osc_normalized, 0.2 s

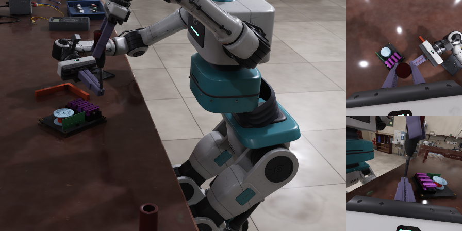R 448 -20 55, -42 87 -26, 90 44 0, 1. L 456 -9 194, 41 0 -91, 1 -100 0, 37. Base. Camera 589 1675 758, -20 -88 -42, -98 21 4

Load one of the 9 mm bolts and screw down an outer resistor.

[0.000, 0.000, 0.000, 0.000, 0.000, 0.000, 1.00, -0.001, 0.018, 0.001, -0.003, 0.000, 0.233, 0.60, 0.000, 0.000, 0.000]
